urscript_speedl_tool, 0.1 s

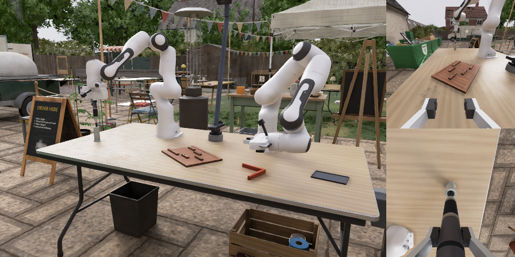R -648 256 1929, -1 100 -2, -89 0 46, 29. L 267 363 1390, -90 4 44, 44 0 90, 40. Camera 511, 0 21 98, 100 0 0

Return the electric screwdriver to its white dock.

speedl(in_tool([-0.007, -0.005, 0.094, 0.00, 0.00, 0.00]), a=5) # right
rq_move(255) # right
speedl(in_tool([0.000, 0.000, 0.001, 0.00, 0.00, 0.00]), a=5) # left
rq_move(129) # left
